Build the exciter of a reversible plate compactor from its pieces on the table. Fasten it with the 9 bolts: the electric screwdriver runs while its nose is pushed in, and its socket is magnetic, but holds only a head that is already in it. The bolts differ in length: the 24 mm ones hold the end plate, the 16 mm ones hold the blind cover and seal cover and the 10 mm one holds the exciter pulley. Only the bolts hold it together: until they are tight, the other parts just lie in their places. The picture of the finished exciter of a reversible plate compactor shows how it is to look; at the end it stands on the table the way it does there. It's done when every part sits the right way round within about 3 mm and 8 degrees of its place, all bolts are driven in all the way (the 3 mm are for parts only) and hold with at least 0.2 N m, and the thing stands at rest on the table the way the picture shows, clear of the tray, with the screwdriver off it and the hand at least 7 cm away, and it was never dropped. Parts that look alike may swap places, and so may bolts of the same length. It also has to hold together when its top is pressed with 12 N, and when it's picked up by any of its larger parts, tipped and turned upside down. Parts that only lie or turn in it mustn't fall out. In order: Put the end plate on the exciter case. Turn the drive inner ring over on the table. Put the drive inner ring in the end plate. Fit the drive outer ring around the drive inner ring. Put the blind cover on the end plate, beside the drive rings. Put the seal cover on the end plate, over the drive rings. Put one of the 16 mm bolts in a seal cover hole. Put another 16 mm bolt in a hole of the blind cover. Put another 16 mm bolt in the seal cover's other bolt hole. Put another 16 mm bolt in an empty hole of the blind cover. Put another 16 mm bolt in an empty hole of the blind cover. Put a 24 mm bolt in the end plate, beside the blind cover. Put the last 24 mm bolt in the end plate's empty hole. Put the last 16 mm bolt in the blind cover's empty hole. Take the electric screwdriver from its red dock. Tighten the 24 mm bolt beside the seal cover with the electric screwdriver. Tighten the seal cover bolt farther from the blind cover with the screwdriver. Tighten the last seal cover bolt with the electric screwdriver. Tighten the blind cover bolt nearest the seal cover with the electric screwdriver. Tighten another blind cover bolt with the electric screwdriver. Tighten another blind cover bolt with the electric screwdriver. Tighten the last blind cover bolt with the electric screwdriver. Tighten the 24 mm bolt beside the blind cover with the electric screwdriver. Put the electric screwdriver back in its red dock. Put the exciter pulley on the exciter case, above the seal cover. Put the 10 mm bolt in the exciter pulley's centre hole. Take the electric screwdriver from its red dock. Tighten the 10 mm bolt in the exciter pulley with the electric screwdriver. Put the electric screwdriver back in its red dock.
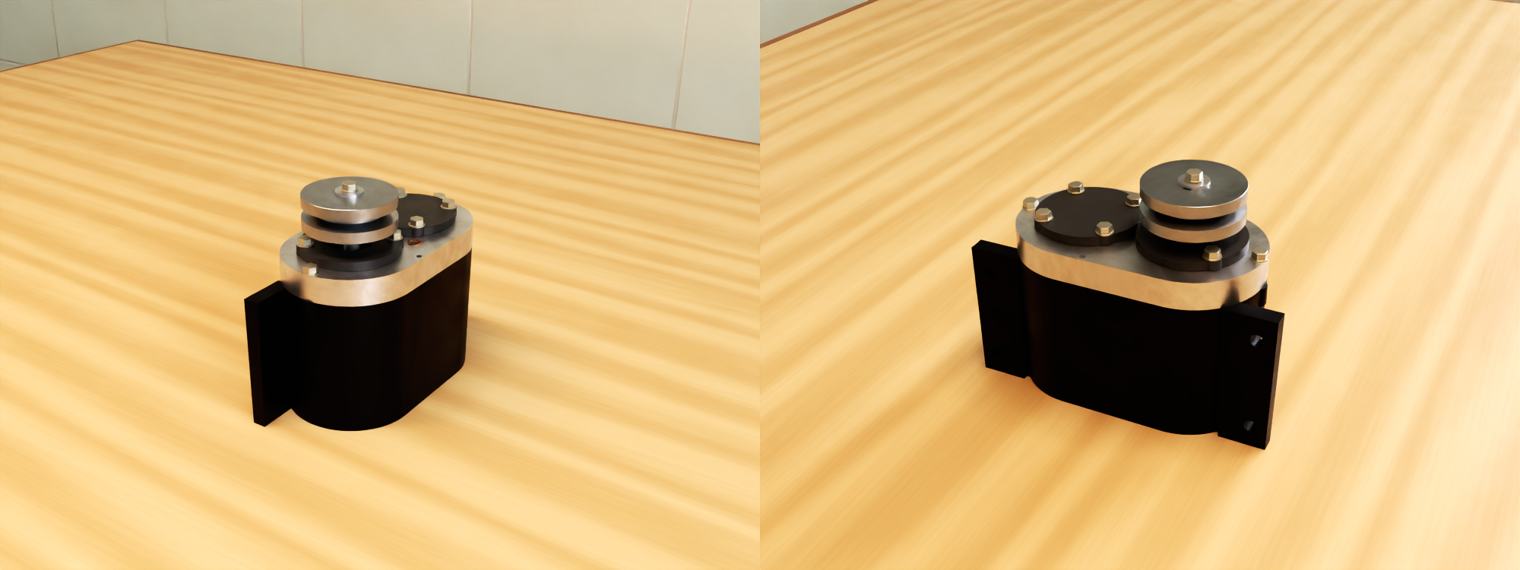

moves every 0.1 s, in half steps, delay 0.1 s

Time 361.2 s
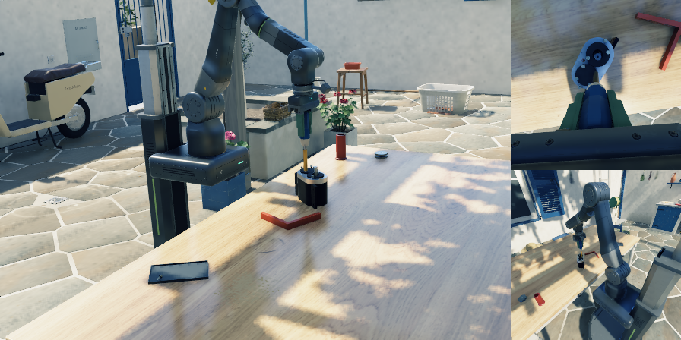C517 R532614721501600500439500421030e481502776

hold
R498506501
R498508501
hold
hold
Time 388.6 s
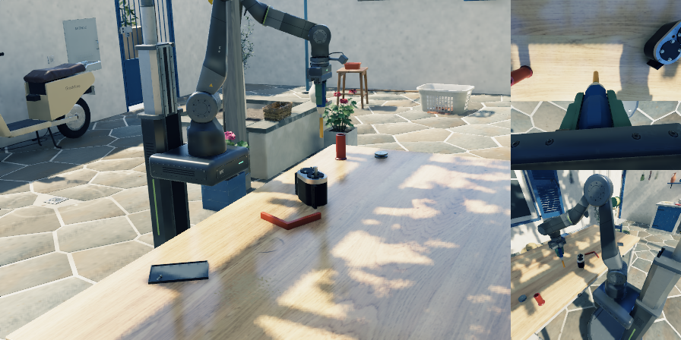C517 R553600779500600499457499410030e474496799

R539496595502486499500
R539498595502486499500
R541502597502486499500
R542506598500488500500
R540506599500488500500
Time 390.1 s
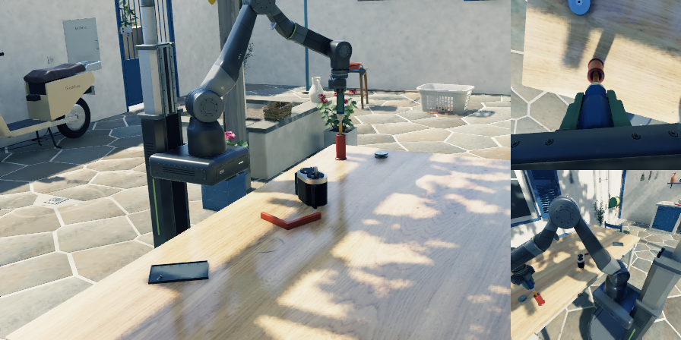C517 R577623837500600500484500401030e501511824

R497558497
R496538499
R498524501
R498516501
R498510499
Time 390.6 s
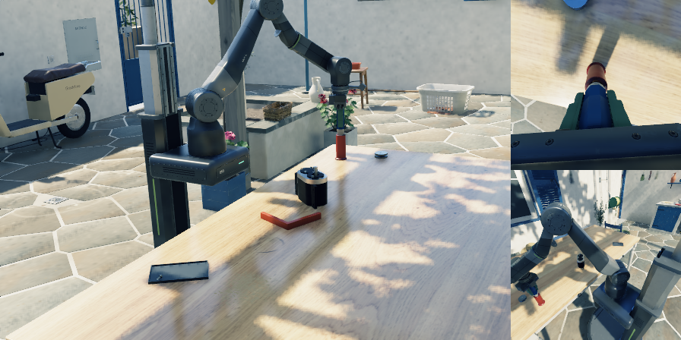C517 R577637837500600500484500401030e508516827

R498506499
R498504499500500500518
R498502499
hold
hold
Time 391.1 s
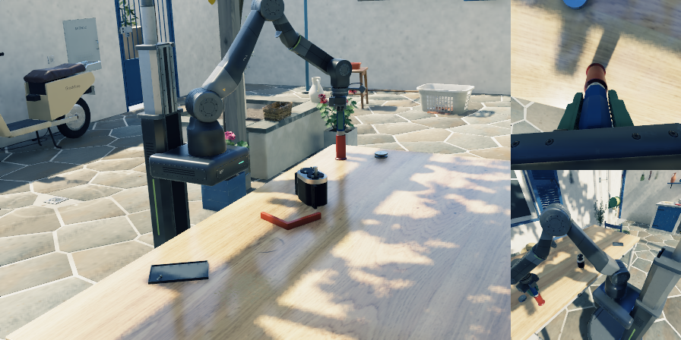C517 R577638837500600500484500401044e509517827

hold
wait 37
R498492499
R500476500
R499458498
R498444499
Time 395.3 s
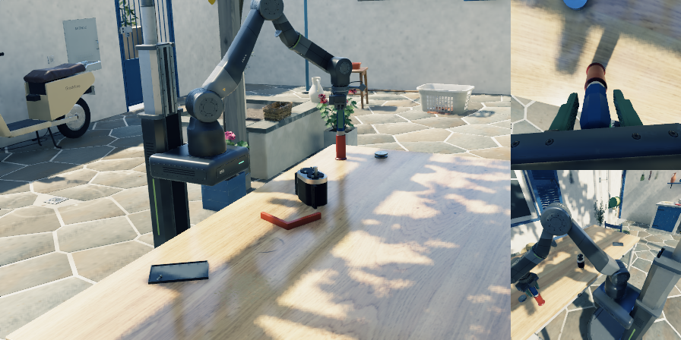C517 R577635837500600500484500401048e508516827

R498436499
R498434499
R499436498
R502440499500498500500
R508456500500492500517
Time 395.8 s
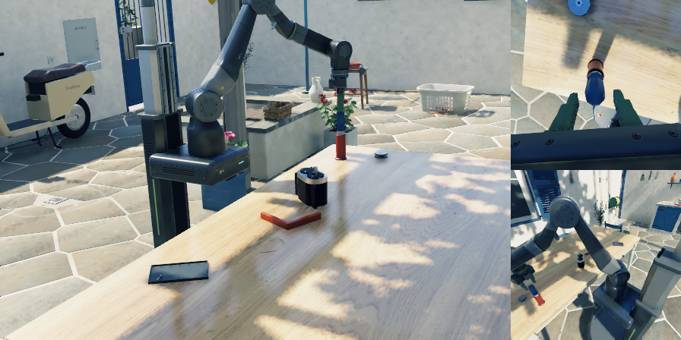C517 R578618837500600500484500401048e500510824

R520478499500484500500
R535508499500476500500
R548536499500466500500
R556556499500458500500
R563566497500454500500
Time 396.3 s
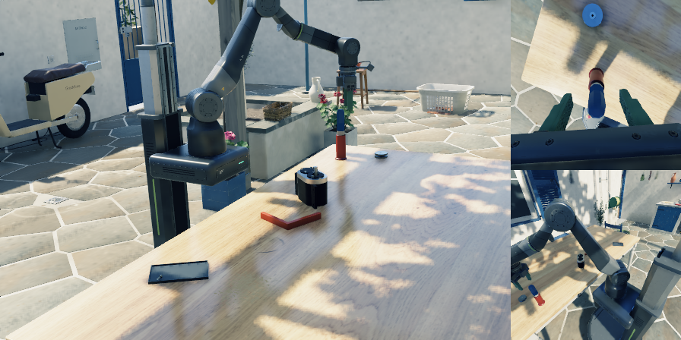C517 R587619837500600500506500400065e505513824

R568570498500452500500
R568570498499450498500
R568570498501450498500
R568570500501450498500
R566570500500452500500
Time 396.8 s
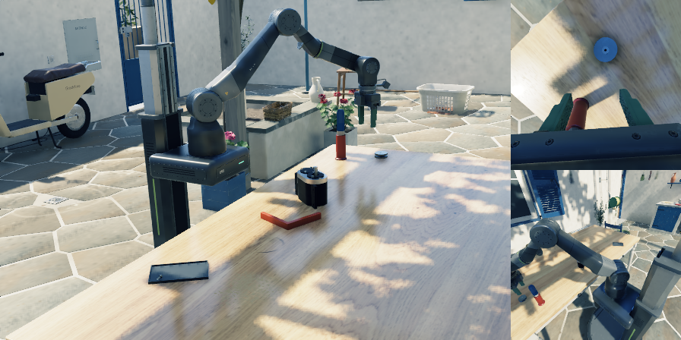C517 R606639837500600500550500414065e524531827

R560570500500456500500
R545566498499466498500
R524560497501482498500
R508548500501492498500
R500536500499498498500
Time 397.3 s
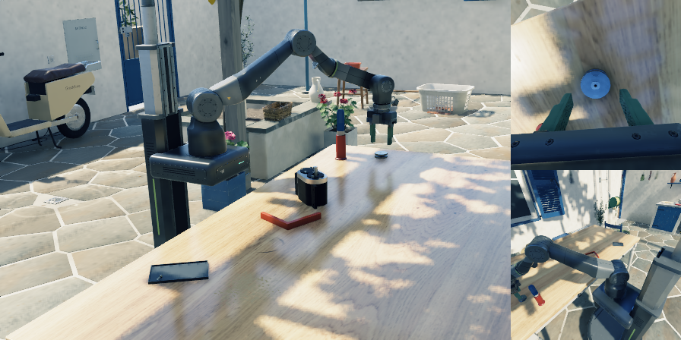C517 R618658836500600500574500433065e538552829

R498520501
R496506501
hold
hold
hold
hold
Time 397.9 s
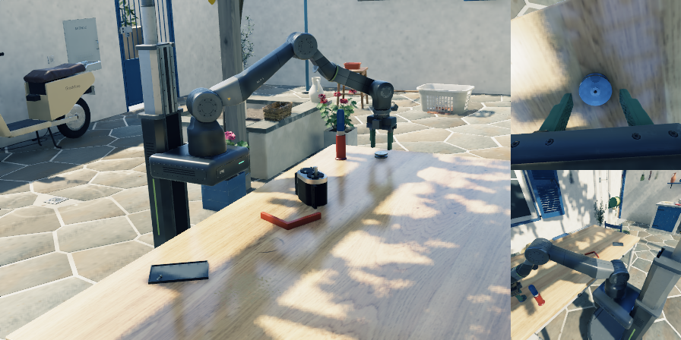C517 R618661837500600500574500433065e539554830

hold
R498504501
R498516501
R499526502
R497530503
R496526501
R498520499
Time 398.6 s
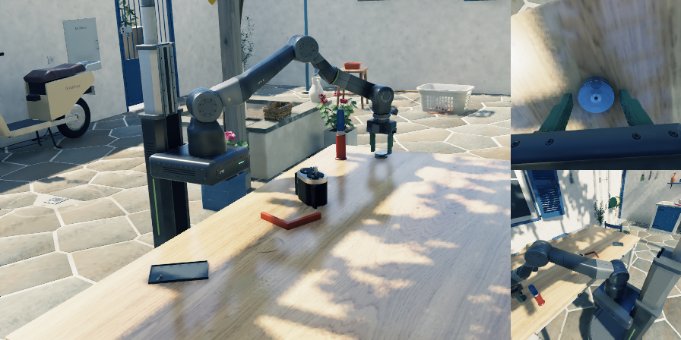C517 R618666837500600500574500433065e540557830

R499512498
hold
hold
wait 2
R498498499500500500460
R498498499500500500460
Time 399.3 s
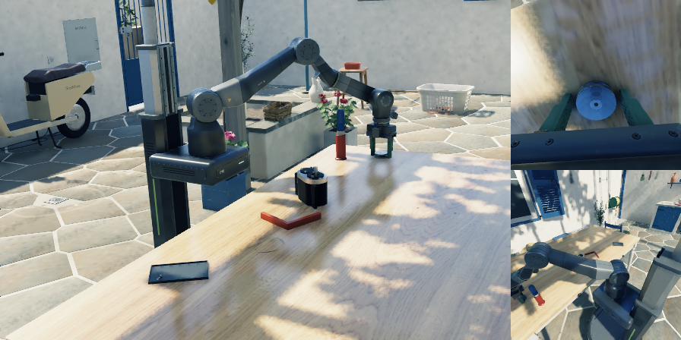C517 R618670837500600500574500433065e541559831

R498498501500500500460
R498498501500500500460
R498498501502500499490
R498498501502500499490
R498498501500500500490
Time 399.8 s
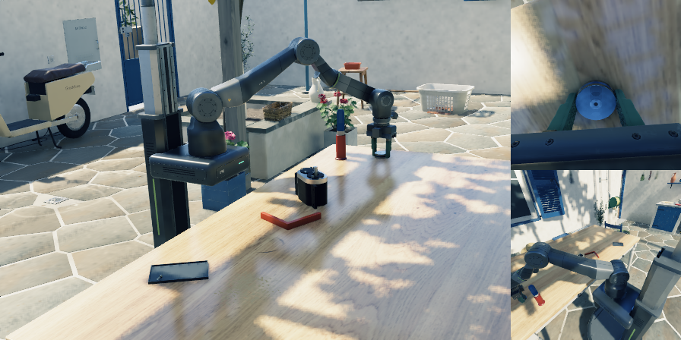C517 R618670837500600500574500433051e541559830

hold
hold
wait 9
R496488499
R496472499
R491456490
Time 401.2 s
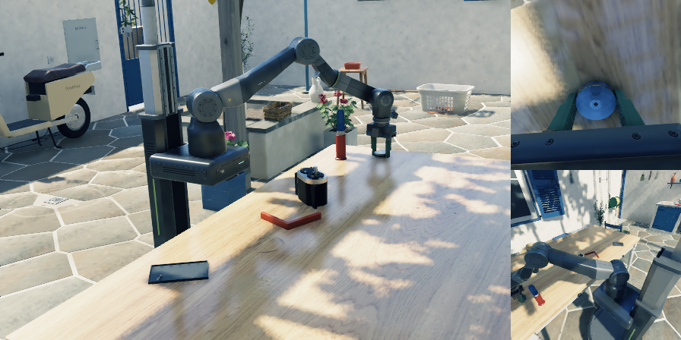C517 R618668837500600500574500433051e541559831

R484446480500502500500
R474448457500504500500
R462454436500508500500
R452462422500510500500
R448464417500510500500
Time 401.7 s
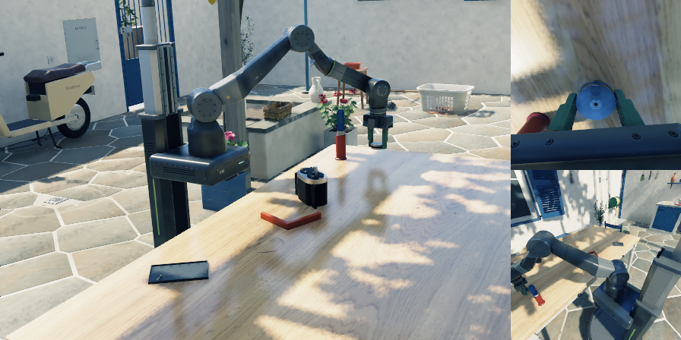C517 R611656826500600500571500430051e536546825

R448466415500510500500
R448466417500510500500
R447466419498510501500
R447466419498510501500
R446468417500510500500
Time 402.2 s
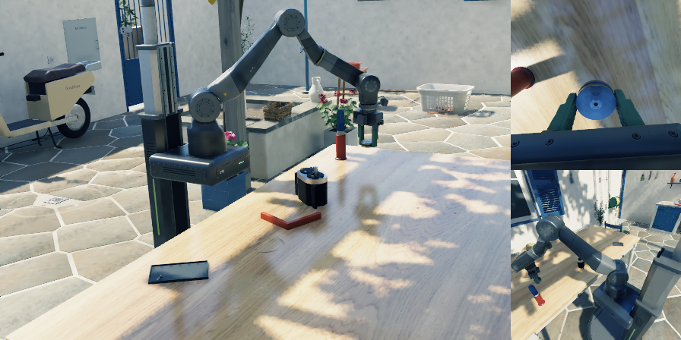C517 R597648804500600500564500423051e527531813

R446468417500510500500
R444470418501510502500
R443472420499510502500
R442476418498510501500
R442476416500510500500
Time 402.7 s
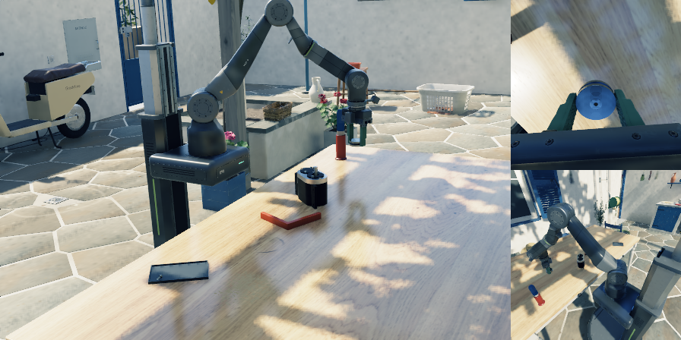C517 R583641782500600500557500418051e518520801

R444476416500512500500
R446476415500510500500
R446476415498510501500
R446478415498510501500
R446480415500510500500
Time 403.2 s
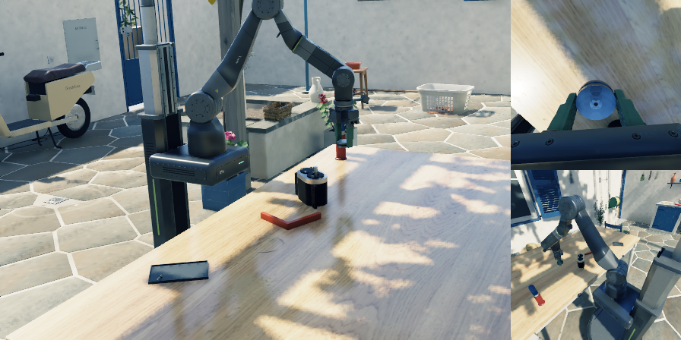C517 R567635757500600500547500412051e506512787

R446480415500510500500
R444480416500512500500
R444482416498512501500
R445484413498510501500
R447486413500510500500
